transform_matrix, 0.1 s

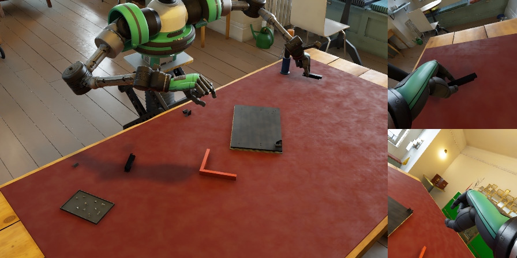R 589 -248 1045, 49 45 -75, 48 57 66, 18, tips 16 24 124, 15 70 125, 6 44 74, -10 41 66, -21 39 59. L 445 562 808, 29 12 -95, 43 -90 1, 1, tips 15 -36 125, 16 -60 126, 7 -45 65, -10 -42 57, -21 -41 52. Base. Camera 1410 -1023 1720, -62 54 -58, 66 75 0
right matrix: -0.724 0.484 0.491 0.589 0.687 0.570 0.451 -0.248 -0.062 0.664 -0.745 1.045; gripper: 0.018; thumb: 0.016 0.024 0.124; index: 0.015 0.070 0.125; middle: 0.006 0.044 0.074; ring: -0.010 0.041 0.066; little: -0.021 0.039 0.059
left matrix: 0.857 0.430 0.285 0.445 0.413 -0.903 0.121 0.562 0.309 0.014 -0.951 0.808; gripper: 0.001; thumb: 0.015 -0.036 0.125; index: 0.016 -0.060 0.126; middle: 0.007 -0.045 0.065; ring: -0.010 -0.042 0.057; little: -0.021 -0.041 0.052
base: 0.000 0.000 0.000

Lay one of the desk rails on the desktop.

right matrix: -0.775 0.433 0.460 0.588 0.627 0.618 0.475 -0.217 -0.079 0.656 -0.750 1.048; thumb: 0.015 0.024 0.124; index: 0.015 0.069 0.125
left matrix: 0.854 0.404 0.326 0.452 0.409 -0.911 0.057 0.536 0.320 0.085 -0.944 0.823; gripper: 0.000; thumb: 0.016 -0.044 0.122; index: 0.017 -0.052 0.123; middle: 0.007 -0.045 0.064
